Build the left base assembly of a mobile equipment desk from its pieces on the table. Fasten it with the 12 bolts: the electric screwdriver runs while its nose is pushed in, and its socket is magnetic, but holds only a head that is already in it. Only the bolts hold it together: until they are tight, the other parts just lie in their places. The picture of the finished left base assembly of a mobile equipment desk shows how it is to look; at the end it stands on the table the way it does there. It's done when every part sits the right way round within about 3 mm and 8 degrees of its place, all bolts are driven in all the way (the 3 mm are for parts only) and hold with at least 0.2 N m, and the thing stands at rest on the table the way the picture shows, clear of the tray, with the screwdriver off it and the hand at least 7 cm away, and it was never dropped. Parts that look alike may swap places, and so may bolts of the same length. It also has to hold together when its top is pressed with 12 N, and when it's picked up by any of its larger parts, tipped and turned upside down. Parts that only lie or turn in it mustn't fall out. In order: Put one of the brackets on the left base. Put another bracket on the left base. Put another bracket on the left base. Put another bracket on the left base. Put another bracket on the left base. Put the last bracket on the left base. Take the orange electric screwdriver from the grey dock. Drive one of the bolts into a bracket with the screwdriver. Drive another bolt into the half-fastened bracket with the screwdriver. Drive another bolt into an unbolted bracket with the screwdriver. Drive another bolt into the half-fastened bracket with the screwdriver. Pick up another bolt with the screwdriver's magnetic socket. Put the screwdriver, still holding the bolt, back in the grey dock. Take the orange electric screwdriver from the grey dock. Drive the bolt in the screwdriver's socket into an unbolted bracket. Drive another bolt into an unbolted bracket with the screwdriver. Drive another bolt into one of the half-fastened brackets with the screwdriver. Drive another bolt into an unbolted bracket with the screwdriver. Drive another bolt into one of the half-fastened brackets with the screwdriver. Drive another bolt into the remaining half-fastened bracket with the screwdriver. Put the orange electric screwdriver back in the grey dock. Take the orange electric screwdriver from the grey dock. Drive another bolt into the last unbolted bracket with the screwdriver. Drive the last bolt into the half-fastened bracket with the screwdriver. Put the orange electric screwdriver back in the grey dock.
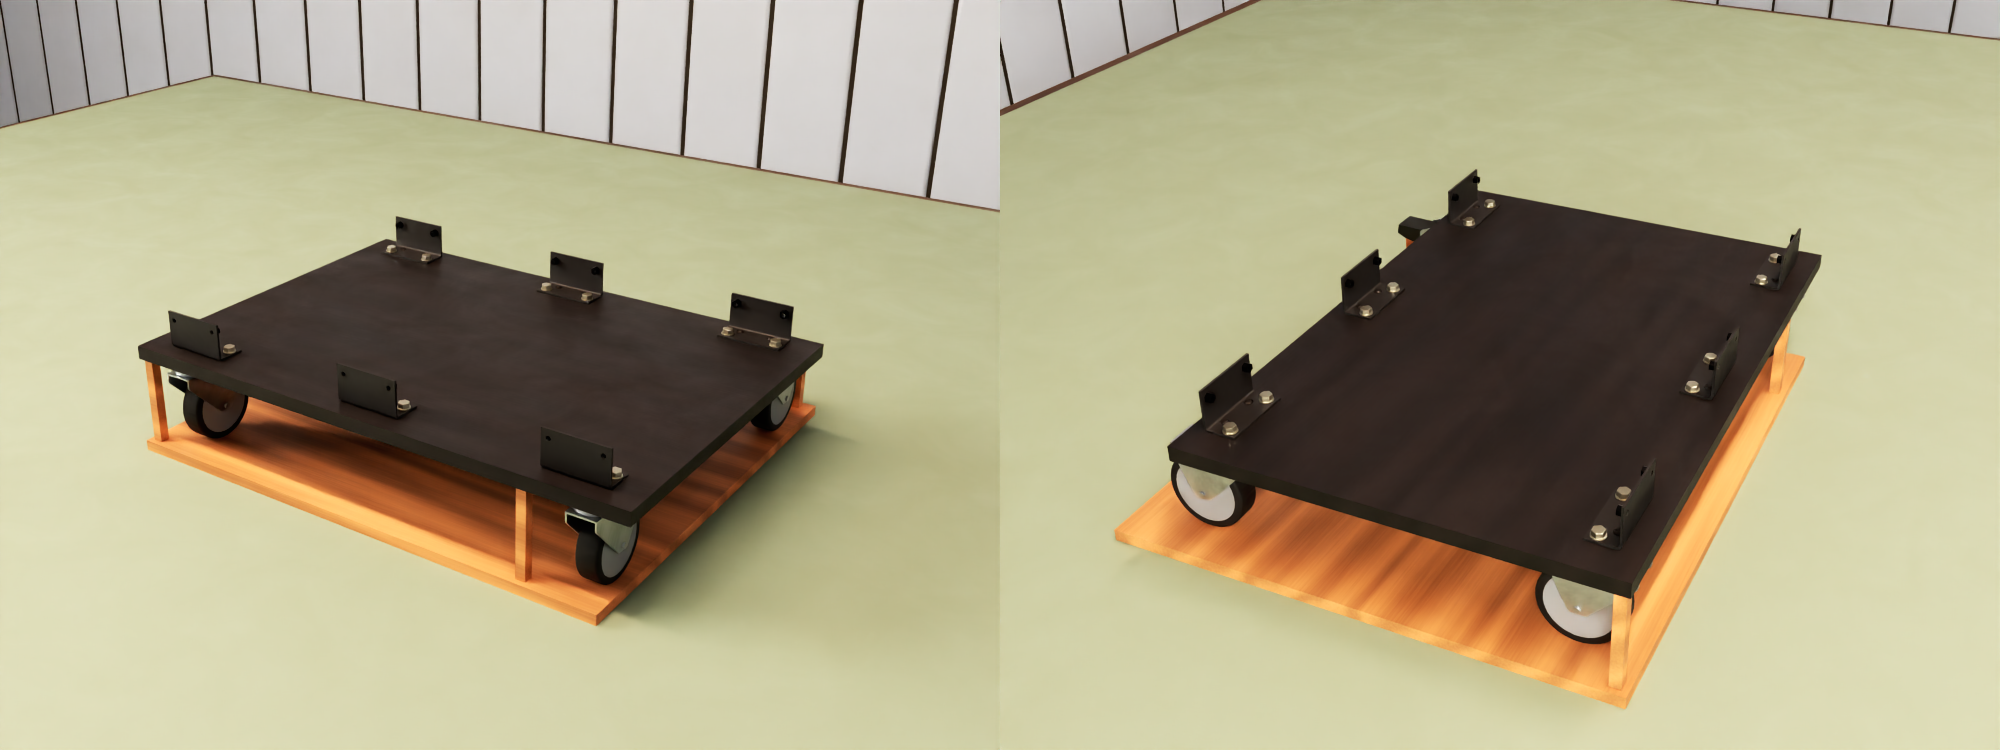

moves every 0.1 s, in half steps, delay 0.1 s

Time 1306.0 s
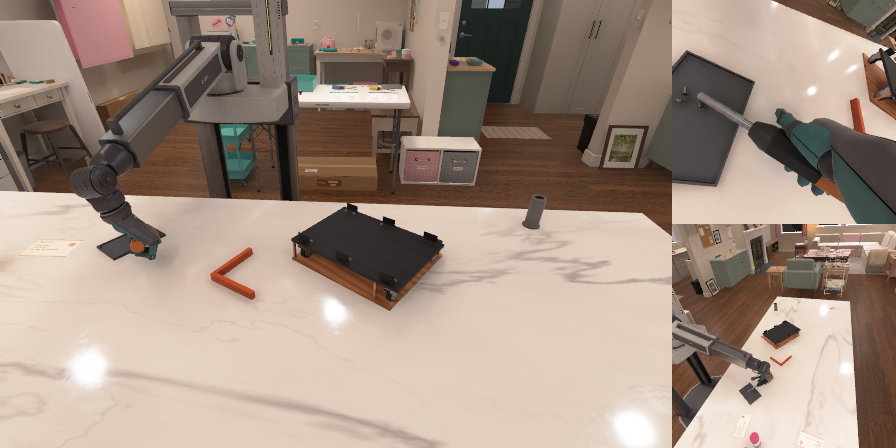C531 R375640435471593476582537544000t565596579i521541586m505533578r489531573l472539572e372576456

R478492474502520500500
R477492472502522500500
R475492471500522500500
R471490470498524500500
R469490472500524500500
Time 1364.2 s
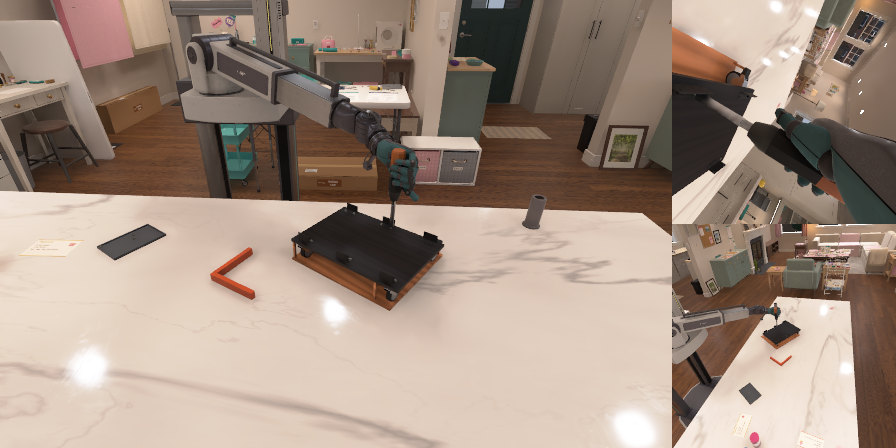C531 R535592440473529408596509474000t566596579i521541587m505533579r489531573l472539572e502566508

R492498494
R498498490
R502498491
R505498495
R504498501
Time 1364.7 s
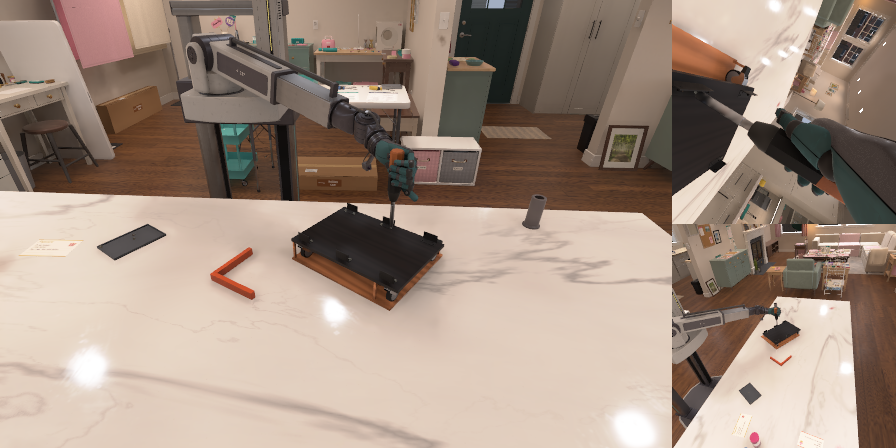C531 R535592439473530409596508474000t565596578i521541586m505533578r489531573l472539572e502566507

R499498504500500500500
R493498506
R491498504
R496500499
R501502494
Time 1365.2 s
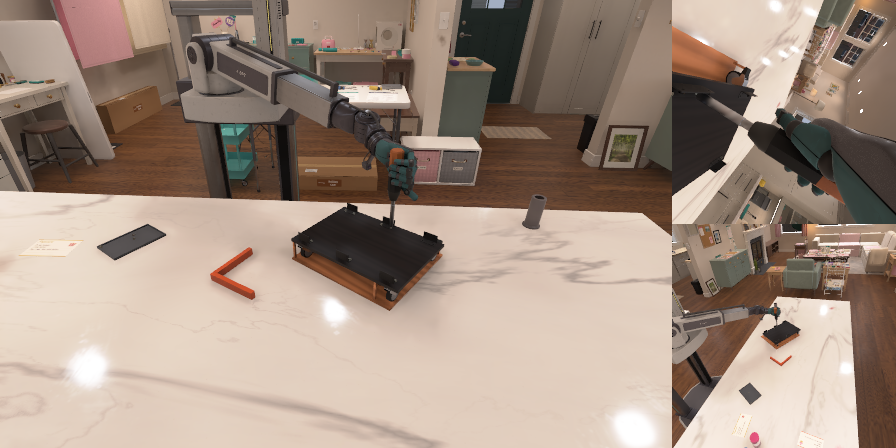C531 R534592440473529408596508474000t565596578i521541587m505533579r489531573l472539572e502566508

R501504494
R499504496
R497504497
R497506497
R497508497
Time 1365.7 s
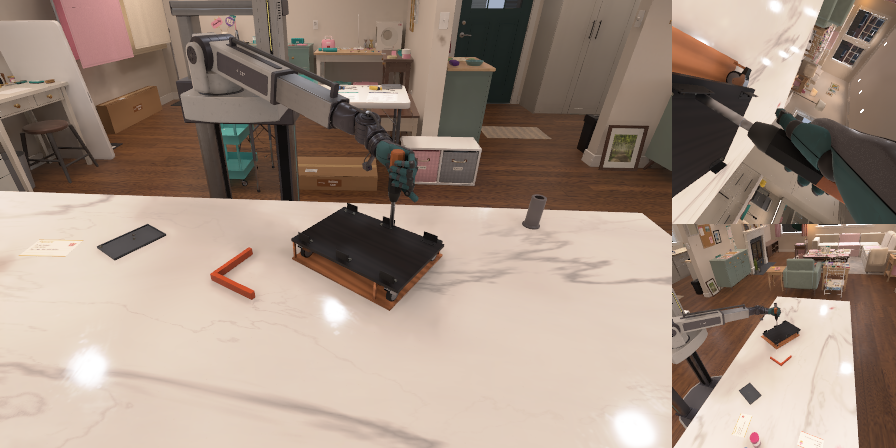C531 R535592439473530409596508474000t565596578i521541586m505533578r489531573l472539572e502566507

R498508498
R496508501
R496508501
hold
R498506498
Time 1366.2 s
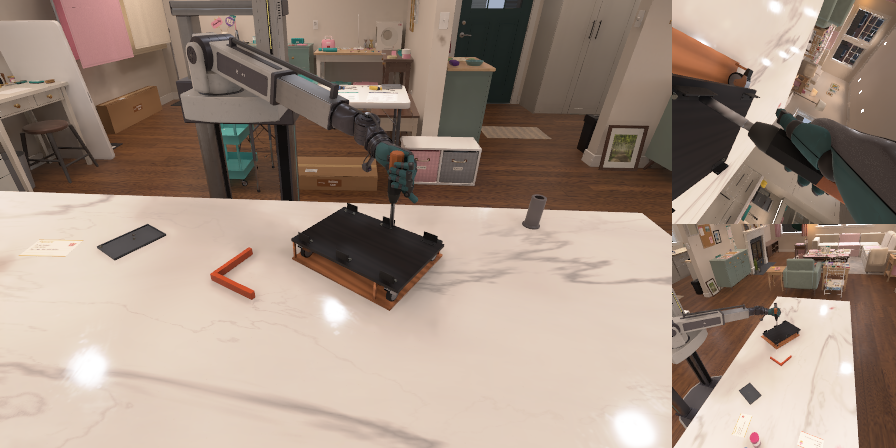C531 R535593439473530409596508474000t565596578i521541587m505533579r489531573l472539572e502567507

R497508497
hold
hold
hold
hold
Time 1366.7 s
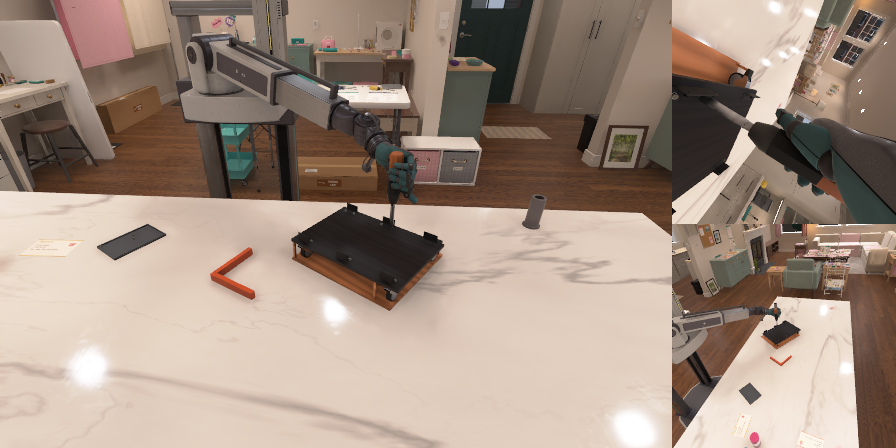C531 R535594439473531409596508474000t565596579i521541587m505533579r489531573l472539572e502567507

hold
R498506498
hold
R496506499
hold
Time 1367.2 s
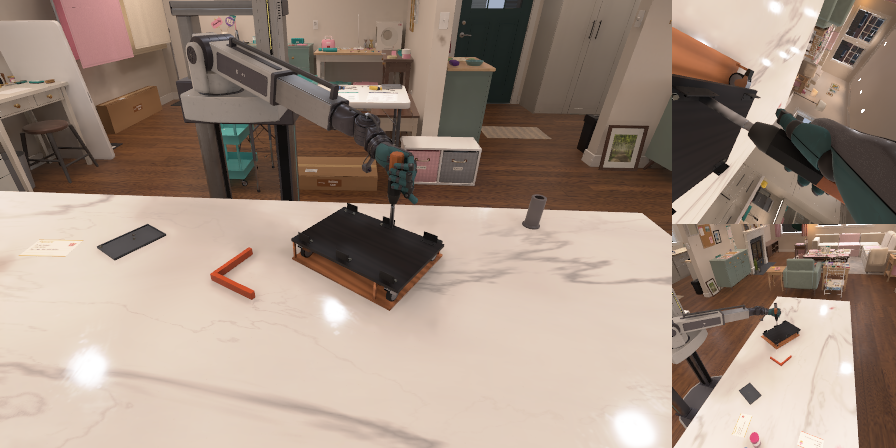C531 R535594439473531409596508474000t565596579i521541587m505533579r489531573l472539572e502567507

R498506498
R498508498
R498508500
R500506500
hold
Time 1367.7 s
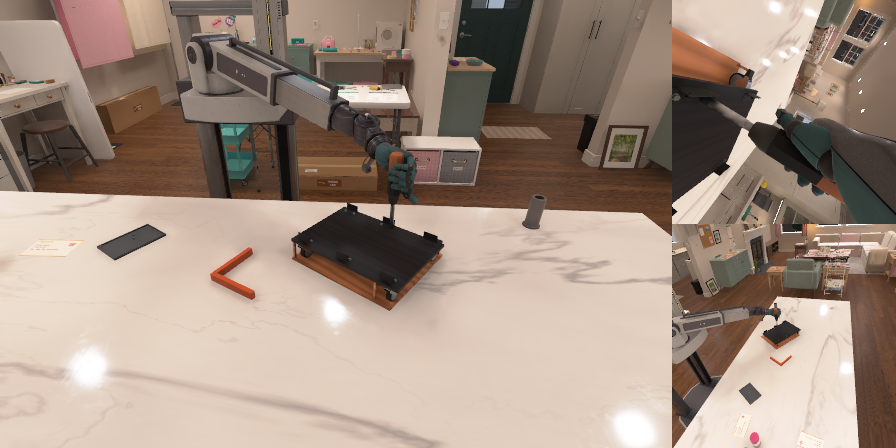C531 R534594439473531409596508474000t565596579i521541587m505533579r489531573l472539572e502568507

hold
R498506498
hold
R498502498
R498496498
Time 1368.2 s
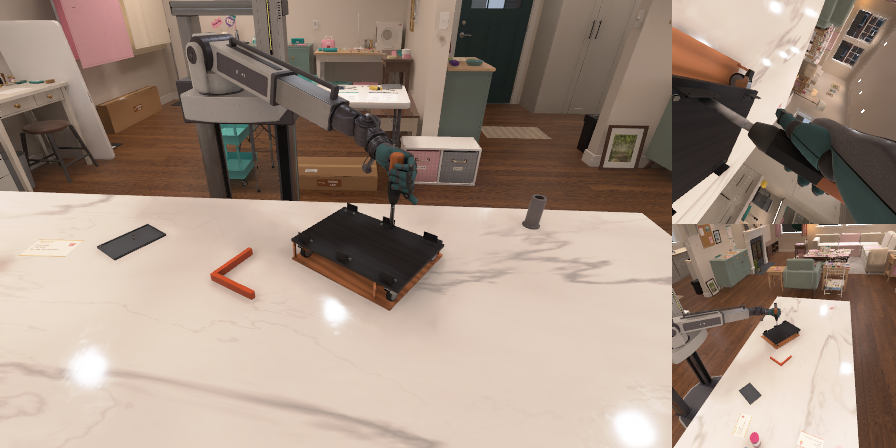C531 R535594439473530409596508474000t565596579i521541587m505533579r489531573l472539572e502568507

R498496498
hold
R498504498
R498508498
R498510498
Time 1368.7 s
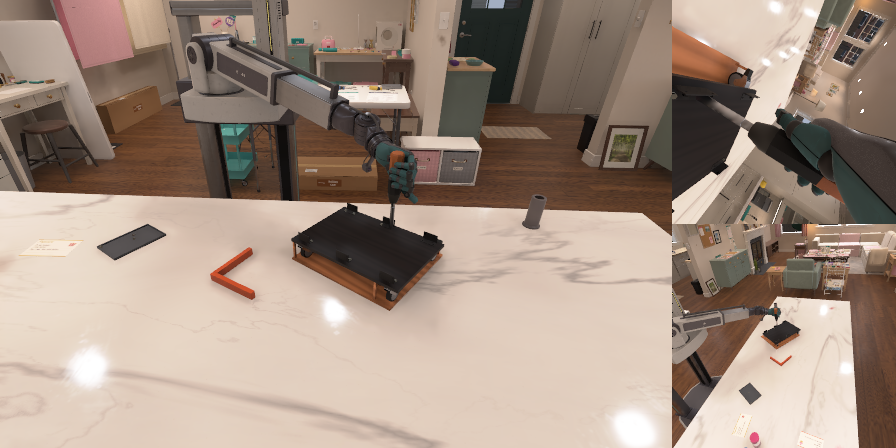C531 R535593439473530409596508474000t565596579i521541587m505533579r489531573l472539572e502567507

R497508497
R497508497
hold
hold
hold
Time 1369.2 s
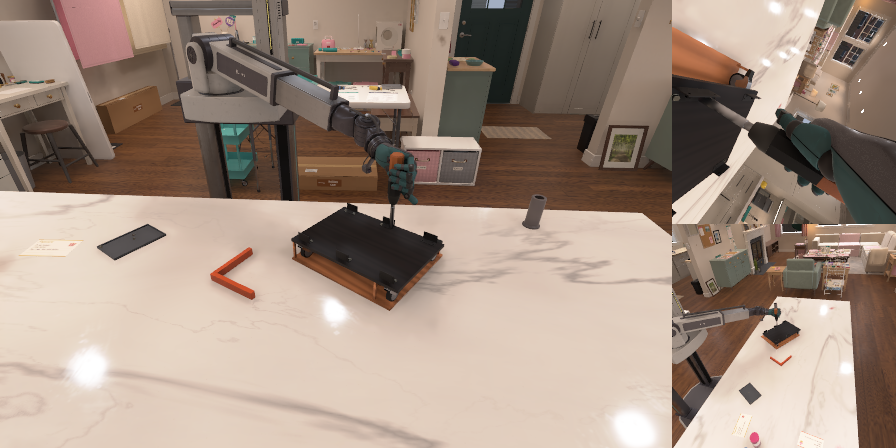C531 R535594439473531409596508474000t565596579i521541587m505533579r489531573l472539572e502568507

hold
R498504498
R498500498
R498496498
R498490500
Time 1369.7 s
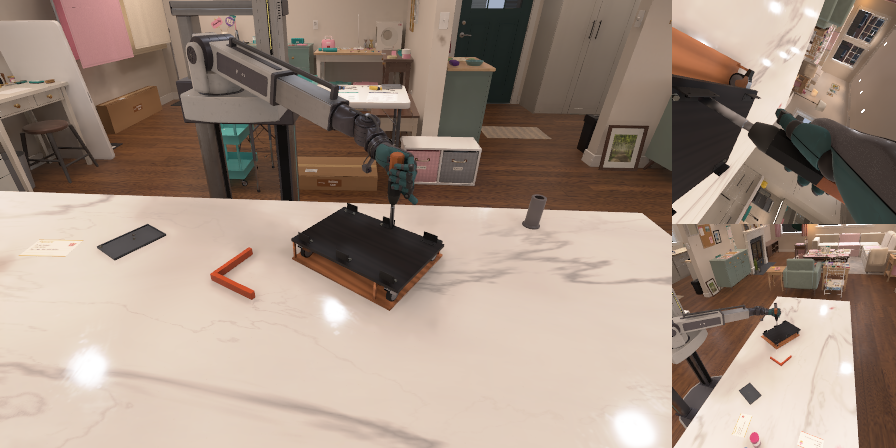C531 R535594439473531409596508474000t565596579i521541587m505533579r489531573l472539572e502567507

R498484500
R498480500
R496478501
R492484500
R488490503
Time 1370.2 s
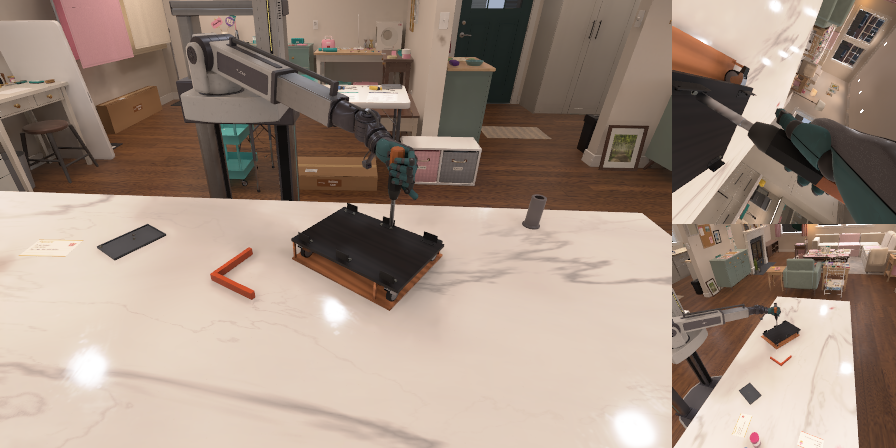C531 R535590439473529408596508474000t565596579i521541587m505533579r489531573l472539572e502564507

R482494510
R478498519
R478502519
R483506514
R489504507
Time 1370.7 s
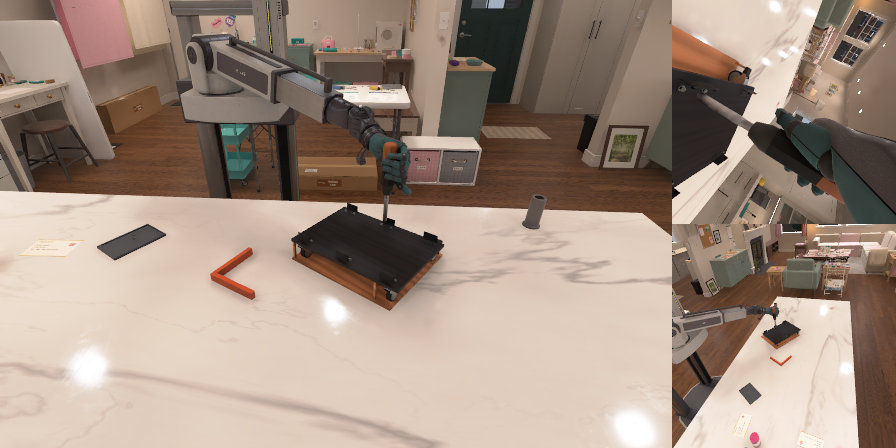C531 R530589443473529408596508474000t565596579i521541587m505533579r489531573l472539572e497564511

hold
hold
hold
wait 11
R498504498
R498510498
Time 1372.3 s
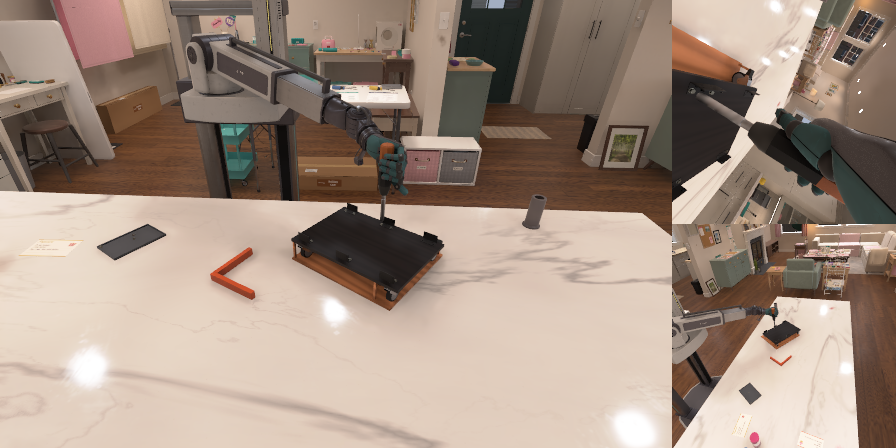C531 R529590444473529408596508474000t565596579i521541587m505533579r489531573l472539572e496564512

R498512498
R498510498
R498508498
R498506498
R498508498
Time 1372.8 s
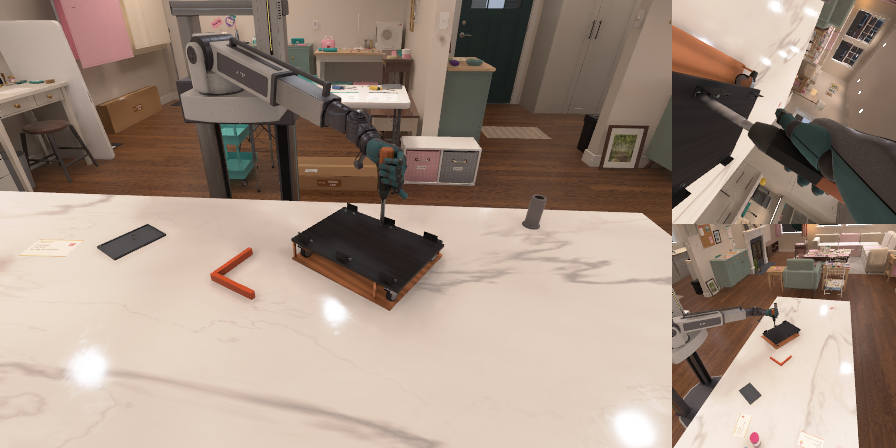C531 R529593444473529408596508474000t565596579i521541587m505533579r489531573l472539572e496566512

R498510498
R498510498
R498510498
R498510498
R498508498
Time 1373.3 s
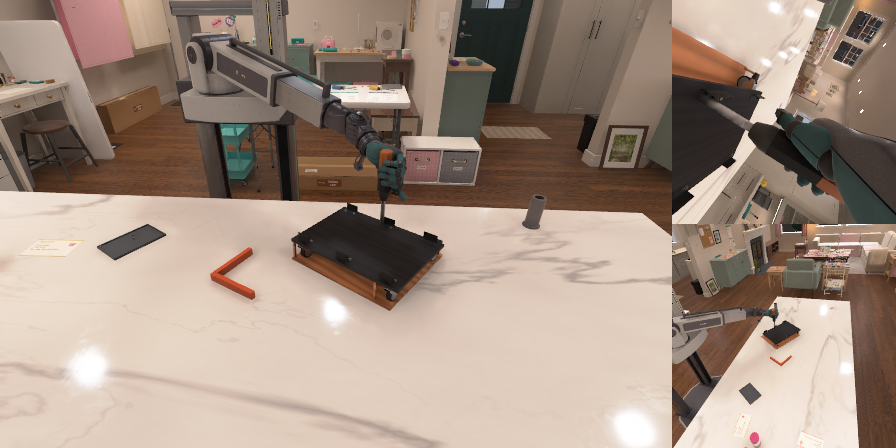C531 R529594444473530408596508474000t566595579i521542587m505533579r489532574l472539572e496567511

hold
R500506498
hold
hold
hold
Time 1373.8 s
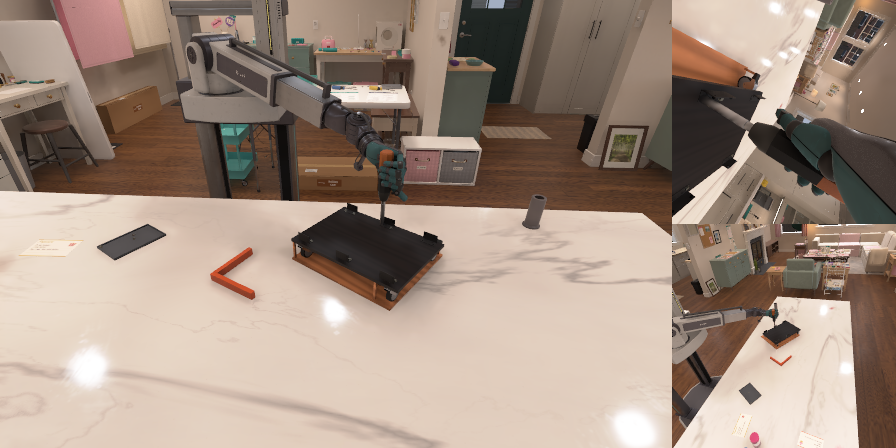C531 R529594444473530409596508474000t565596579i521541587m505533579r489531573l472539572e497568511

hold
hold
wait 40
R498502498
R498498498
R498486500
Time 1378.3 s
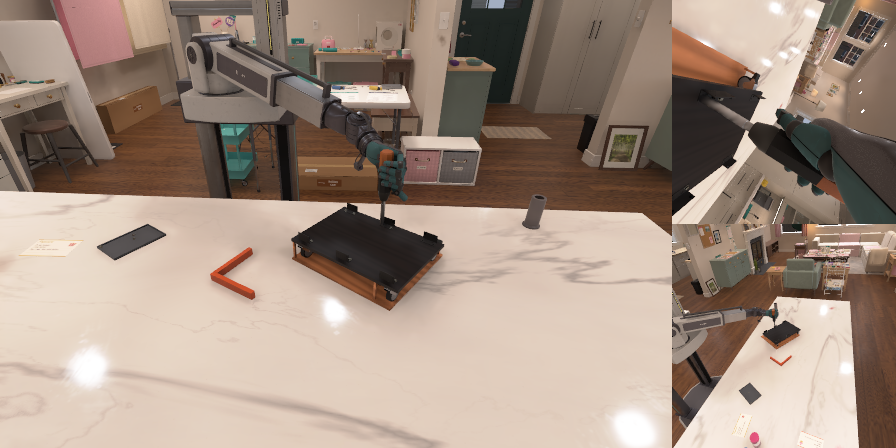C531 R529594444473530409596508474000t565596579i521541587m505533579r489531573l472539572e497567511

R496472501
R482460500
R463454500502500500500
R438464489513502501500
R418484474525504502500
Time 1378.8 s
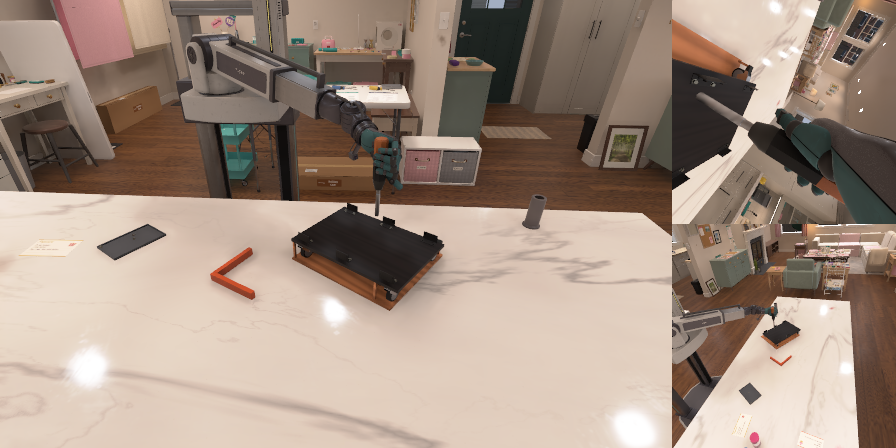C531 R524586444473531409596509474000t565596579i521541587m505533579r489531573l472539572e493561512

R402498467529502502500
R393506471529502502500
R393508479525502501500
R394512483523502501500
R394516483523502501500
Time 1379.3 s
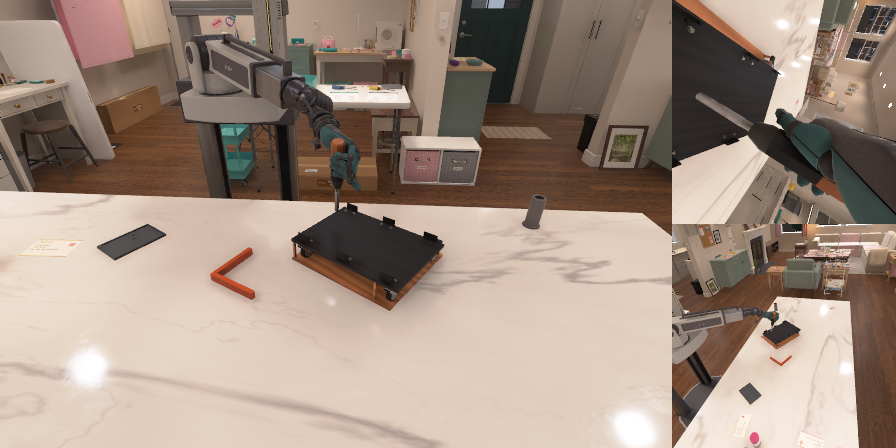C531 R497587437470550419595517475000t565596579i521541587m505533579r489531573l472539572e472551503

R396516485523504501500
R392518486521504501500
R392520486519502502500
R392522486519502502500
R392524486519502502500
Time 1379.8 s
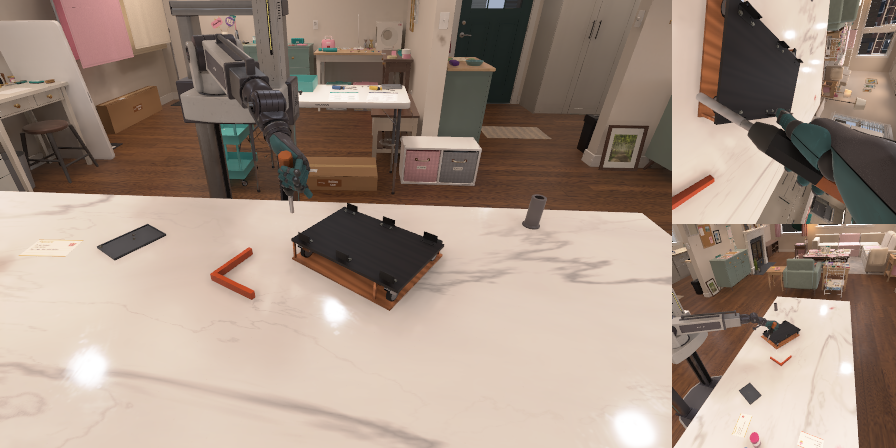C531 R468593434468564430595522477000t565596579i521541587m505533579r489531573l472539572e448549496

R395524487518502500500
R393524488518502500500
R393524488519502502500
R391526488519504502500
R393526490519504502500
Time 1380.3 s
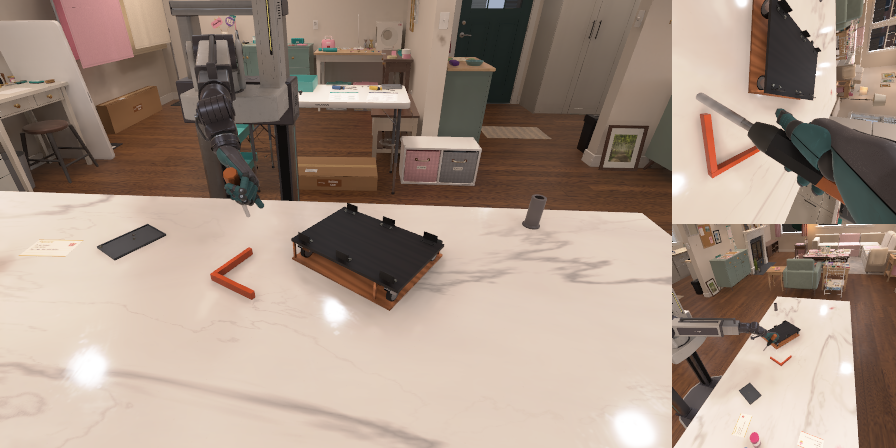C531 R438601431466574441594527480000t565596579i521541587m505533579r489531573l472539572e425550488

R393528491519502502500
R395530491518502500500
R393530491518502500500
R397532497519502502500
R400532502519502502500
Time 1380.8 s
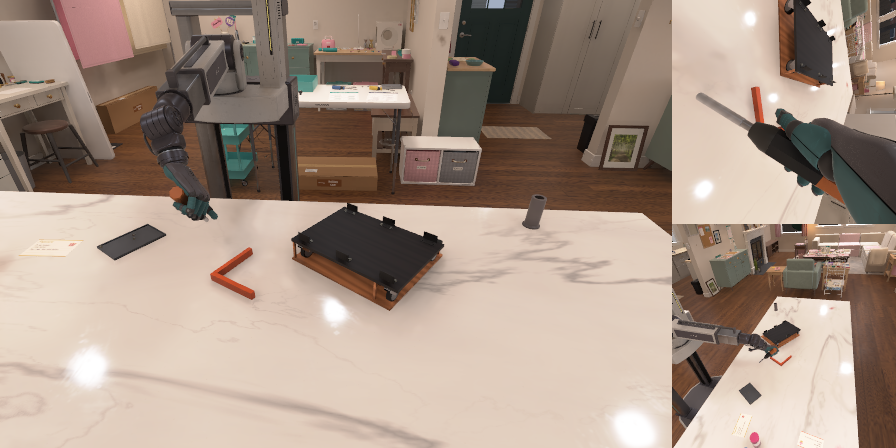C531 R410609429465582455594530483000t565596579i521541587m505533579r489531573l472539572e402554479

R402534502521504501500
R401536498521504501500
R400538492521502501500
R399540490523502501500
R400544492523502501500
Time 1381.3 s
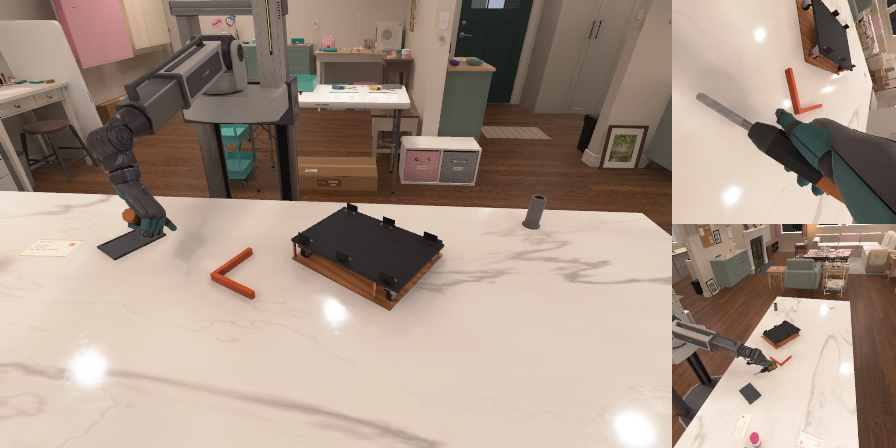C531 R382620429464589471593534487000t565596579i521541587m505533579r489531573l472539572e380560470

R402546494525502501500
R409548498525504501500
R424544499523504503500
R440536499519502502500
R457526500513500501500
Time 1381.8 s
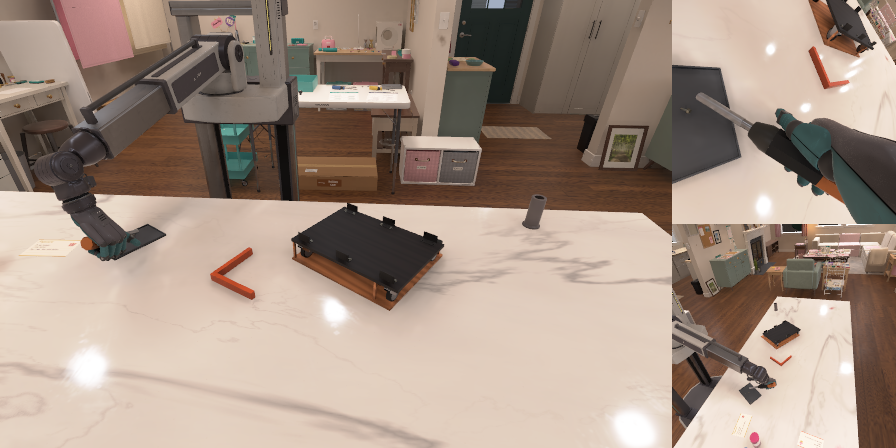C531 R359633429463592491593536493000t565596579i521541587m505533579r489531573l472539572e358569457

R471516498506500501500
R485508497
R493502497
hold
hold
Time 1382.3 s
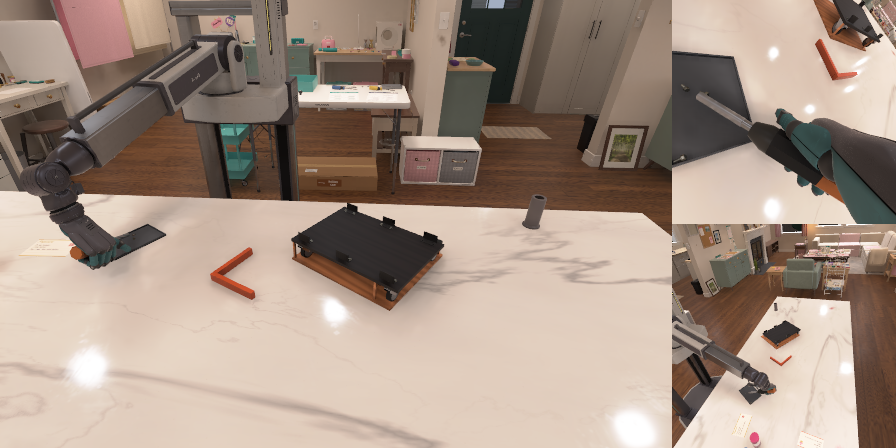C531 R353637429463593494593537494000t565596579i521541587m505533579r489531573l472539572e352574453

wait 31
R500500502
R500506510
R500512516
R500514518
R500512516
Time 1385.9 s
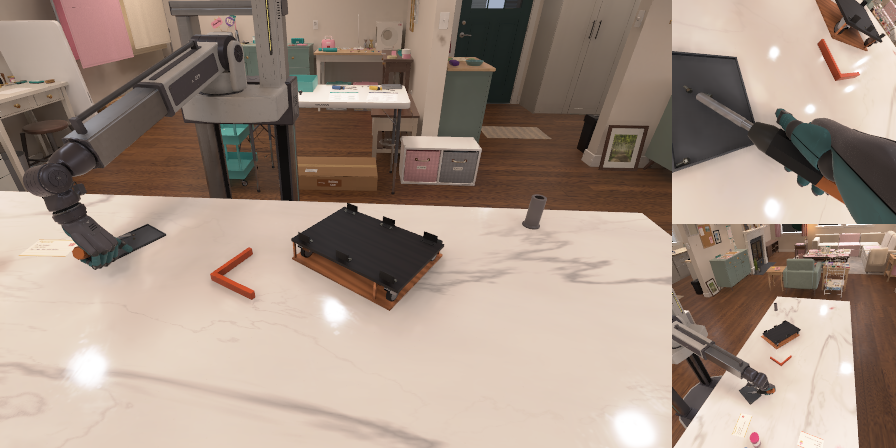C531 R353638430463593494593537494000t565596579i521541587m505533579r489531573l472539572e352575455

R499508515
R499502513
R501500512
R502500516
R503498524
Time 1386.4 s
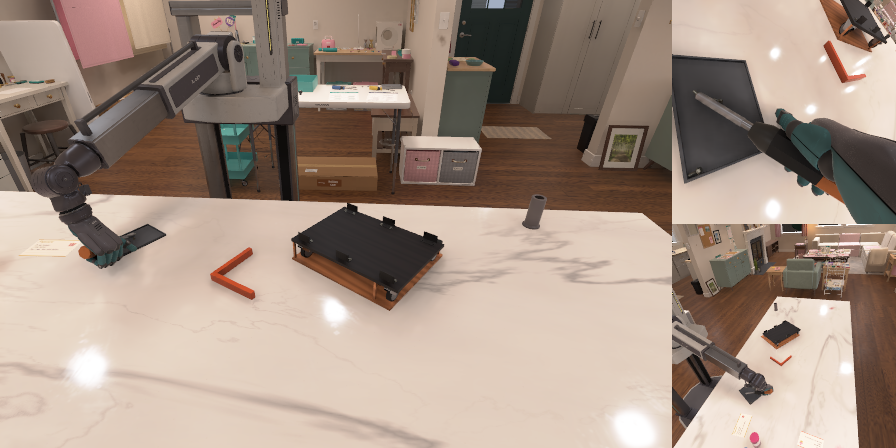C531 R353641435463593495593537494000t565596579i521541586m505533579r489531573l472539572e353577459

R505498530
R504498528
R503498522
R501500514
R500500510502502500500
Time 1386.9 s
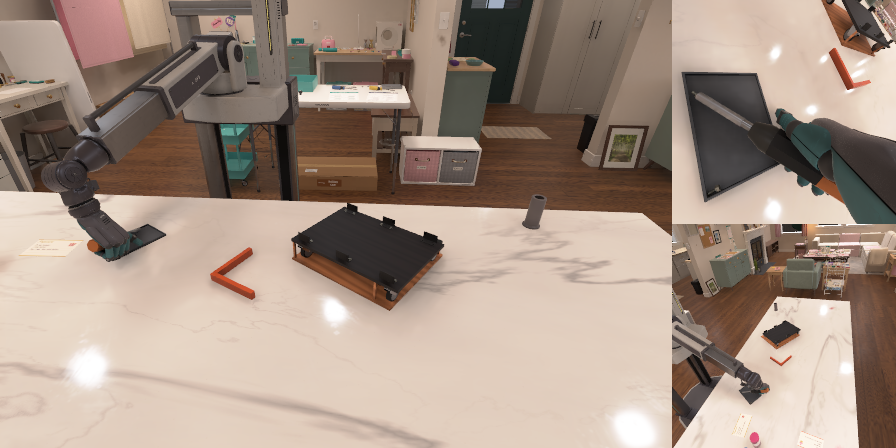C531 R354640442463593494593537494000t565596579i521541586m505533579r489531573l472539572e354576466

R495500507502504500500
R490500509500508498500
R482500512500520498500
R475498516500528500500
R476498514500526500500
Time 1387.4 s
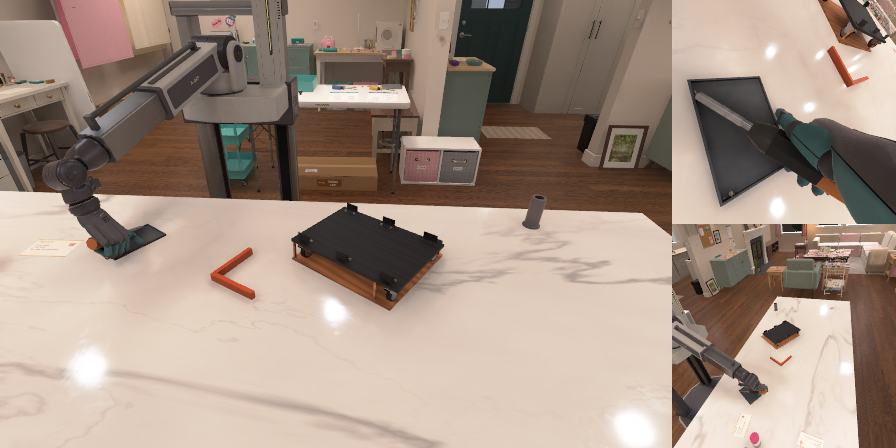C531 R352641444463593498592536487000t565596579i521541586m505533579r489531573l472539572e352576468

R482498510500520500500
R492498508
R499498506500504500500
hold
R500498500
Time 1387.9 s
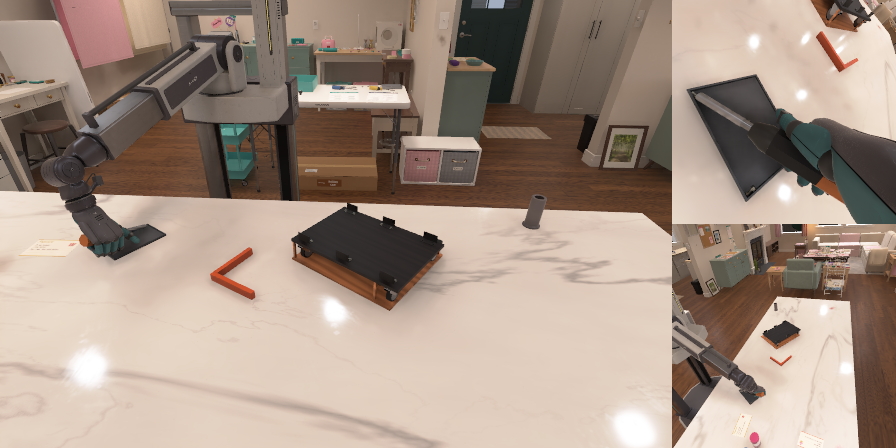C531 R348641447464593504589536473000t565596579i521541586m505533579r489531573l472539572e349576472

R498500500
R498500502
R498502502
R497502505
R497504507
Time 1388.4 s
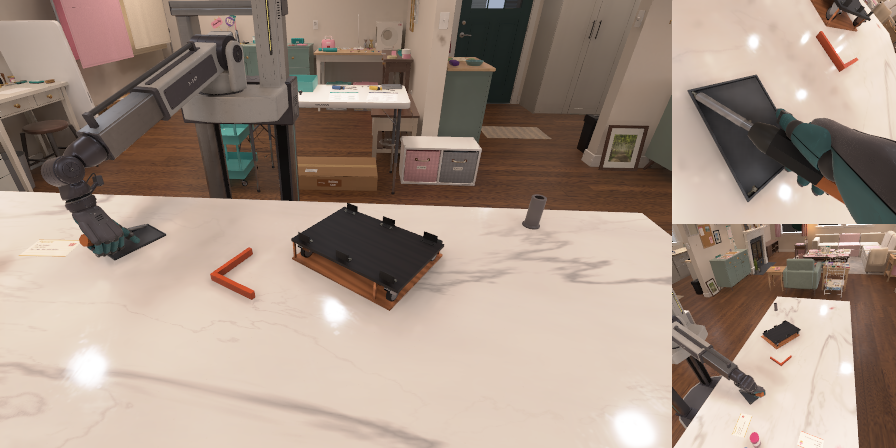C531 R348641448464593504589536473000t565596579i521541586m505533579r489531573l472539572e349576472

R497504507
R497502507
R497502507
R497502507
R497502507
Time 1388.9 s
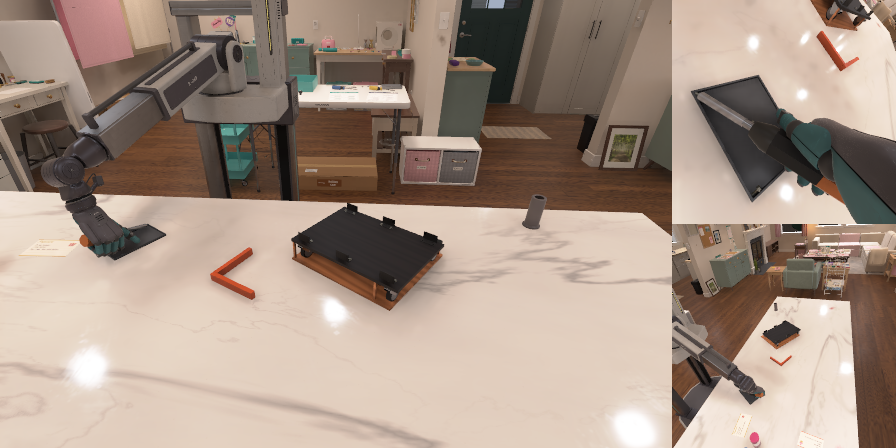C531 R348641449464593505589536472000t565596578i521541586m505533579r489531573l472539572e348577473

R497502507
R499502506
hold
R500500502
R500500500
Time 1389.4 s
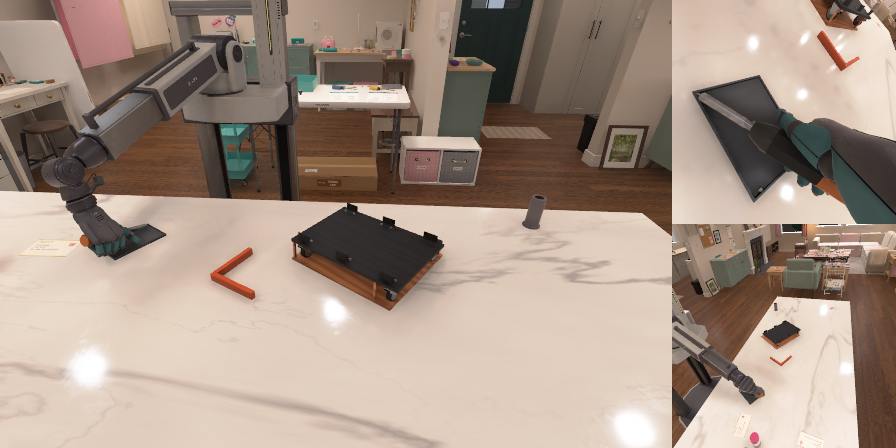C531 R348642449464593506589536472000t564596578i521541586m505533579r489531573l472539572e348577473

R500498500
R500498498
R501496494
R502492489496498501500
R501488485
